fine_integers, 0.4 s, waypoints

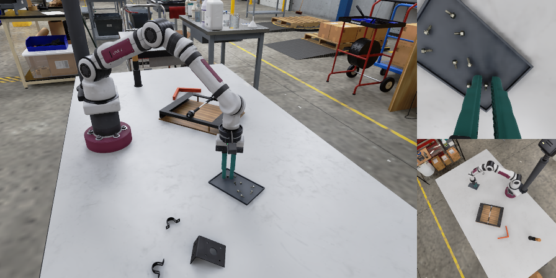R 347 -359 19, 0 0 -100, -90 43 0, 12. Camera 53 -998 575, 29 81 -52, 94 -33 1
34740,-35881,1945,16769,-26561,-39,1225

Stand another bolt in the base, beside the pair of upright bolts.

34739,-35880,1646,16774,-26559,-17,1225
